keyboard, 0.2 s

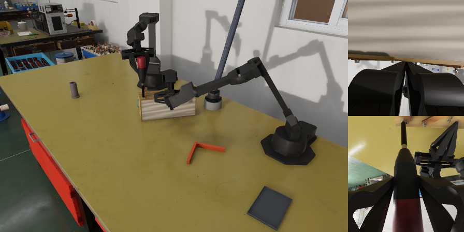R -143 397 1088, 25 67 -70, 94 0 33, 35. L -24 529 1117, -14 31 94, -99 1 -15, 0. Camera 664, 0 50 86, 100 -1 0

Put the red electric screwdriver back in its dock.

R> d1 q5 x10
